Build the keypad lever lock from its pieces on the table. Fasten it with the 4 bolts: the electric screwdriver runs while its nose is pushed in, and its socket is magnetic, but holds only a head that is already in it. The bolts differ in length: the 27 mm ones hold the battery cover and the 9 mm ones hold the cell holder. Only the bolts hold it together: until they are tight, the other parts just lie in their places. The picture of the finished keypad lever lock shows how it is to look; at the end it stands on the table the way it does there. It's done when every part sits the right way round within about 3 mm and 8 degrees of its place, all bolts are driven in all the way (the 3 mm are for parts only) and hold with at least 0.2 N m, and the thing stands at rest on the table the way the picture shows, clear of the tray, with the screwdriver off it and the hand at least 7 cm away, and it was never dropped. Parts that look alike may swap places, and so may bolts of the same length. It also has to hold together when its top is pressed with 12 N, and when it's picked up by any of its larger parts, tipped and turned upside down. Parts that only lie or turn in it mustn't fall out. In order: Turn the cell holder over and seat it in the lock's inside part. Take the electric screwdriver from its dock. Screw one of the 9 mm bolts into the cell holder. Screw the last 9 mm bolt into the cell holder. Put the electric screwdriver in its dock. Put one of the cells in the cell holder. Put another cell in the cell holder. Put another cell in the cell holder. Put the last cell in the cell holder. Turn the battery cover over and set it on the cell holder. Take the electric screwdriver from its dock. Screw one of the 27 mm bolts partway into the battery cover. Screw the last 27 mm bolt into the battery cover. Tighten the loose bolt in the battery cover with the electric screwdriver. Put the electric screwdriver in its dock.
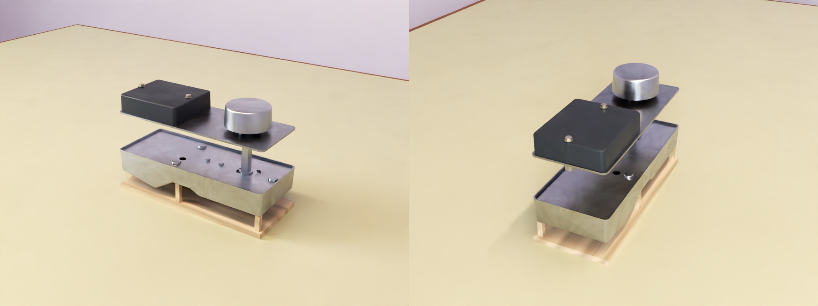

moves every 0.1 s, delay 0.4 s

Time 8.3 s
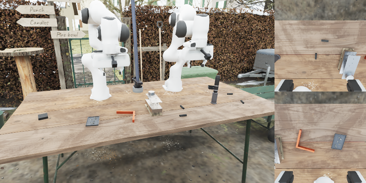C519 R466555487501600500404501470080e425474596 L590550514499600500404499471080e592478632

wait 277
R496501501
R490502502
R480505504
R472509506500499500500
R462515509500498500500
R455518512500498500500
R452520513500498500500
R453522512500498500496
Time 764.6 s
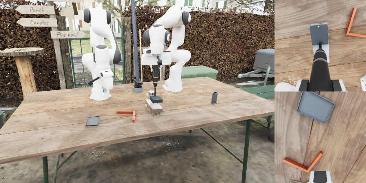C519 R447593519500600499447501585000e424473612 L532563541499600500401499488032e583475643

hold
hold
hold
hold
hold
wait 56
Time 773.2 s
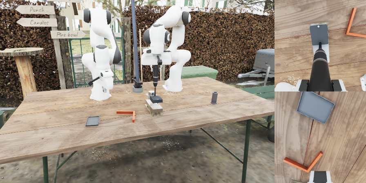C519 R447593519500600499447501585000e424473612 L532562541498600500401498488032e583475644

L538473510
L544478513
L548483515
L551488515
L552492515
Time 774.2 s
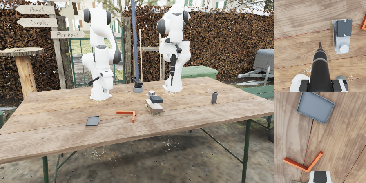C519 R447593519500600499447501585000e424473612 L568546551498600500401498488032e587473669

L552502515
L553504516
L554505517
L553508518e505502507
L553509518
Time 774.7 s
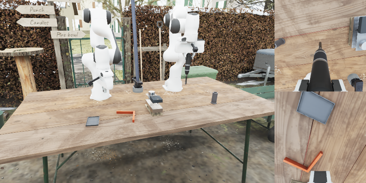C519 R447593519500600499447501585000e424473612 L596546559498600500401498488032e588475678

L553510517
L552509516
L550509515
L547509514
L544513514
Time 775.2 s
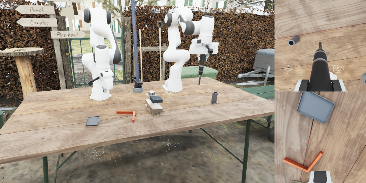C519 R447593519500600499447501585000e424473612 L624550568498600500401498488032e590475681

L539517513
L531523510
L522528506
L513533503
L506534500
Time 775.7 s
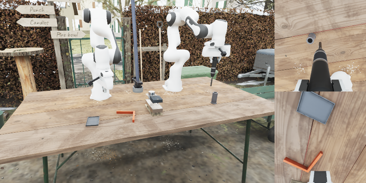C519 R447593519500600499447501585000e424473612 L649556576498600500401498488032e593474677

L501535499
L500533497
L499529497
L498524498
L499516499
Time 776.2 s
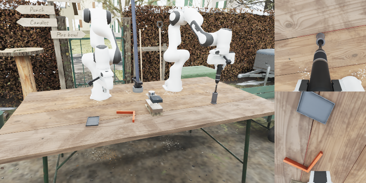C519 R447593519500600499447501585000e424473612 L658573579498600500401499488032e597473668

L499509500
L499503500
hold
hold
hold
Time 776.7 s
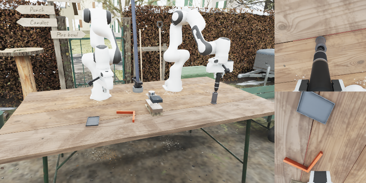C519 R447593519500600499447501585000e424473612 L658586578499600500401499488032e600473661

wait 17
L501500500
L501502500
L500504500
L499504500
L499504500
L500504500
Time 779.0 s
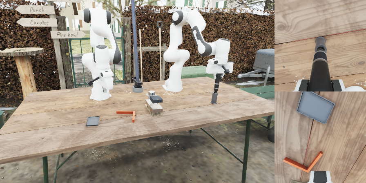C519 R447593519500600499447501585000e424473612 L658587578499600500401499488032e600473660

L500504500
L500504500
L500504500
L500504500
L500504501
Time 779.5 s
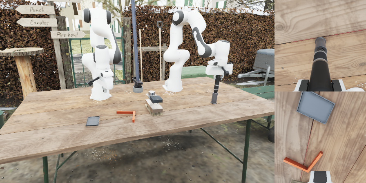C519 R447593519500600499447501585000e424473612 L657590578499600500401499488032e601473658

L500499500
hold
hold
hold
hold
hold
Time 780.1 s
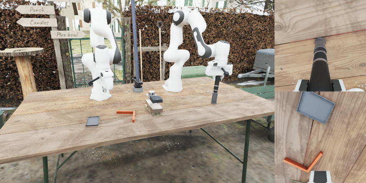C519 R447593519500600499447501585000e424473612 L657590578498600500401498488032e601473657

hold
hold
L500500500500500500527
L500500499500500499500
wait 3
L501500501
L501498501
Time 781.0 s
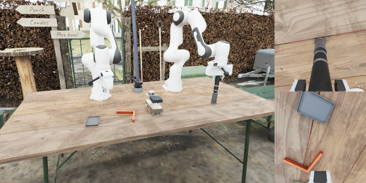C519 R447593519500600499447501585000e424473612 L657590578499600500401499488057e601473657

L501494500
L501490499
L501485500
L500480501
L501476500
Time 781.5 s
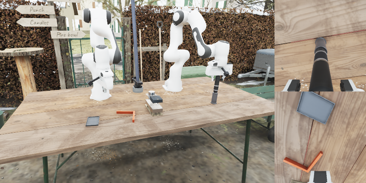C519 R447593519500600499447501585000e424473612 L657590578499600500401499488059e601473658

L503474500
L507473502
L512473505
L516475506
L517479506
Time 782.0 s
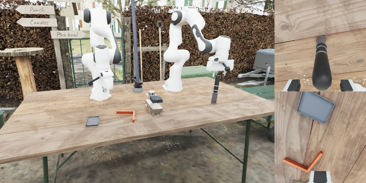C519 R447593519500600499447501585000e424473612 L658578578499600500401499488059e598473665

L515486504
L511491503
hold
hold
L500500500
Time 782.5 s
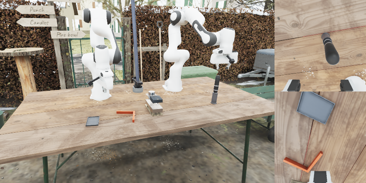C519 R447593519500600499447501585000e424473612 L665567581499600500401499488059e597473669

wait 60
R500500500500500500540
R500500500500500500540
R500500500500500500540
R500500500500500500540
R500500500500500500540
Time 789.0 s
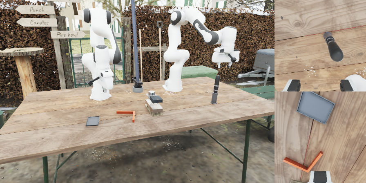C519 R447593519500600499447501585000e424473612 L667566581499600500401499488059e597473669

R500500500500500500527
hold
hold
hold
hold
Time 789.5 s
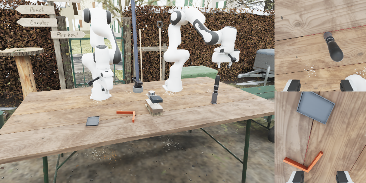C519 R447593519500600499447501585055e424473612 L667566581499600500401499488059e597473669

hold
hold
hold
hold
hold
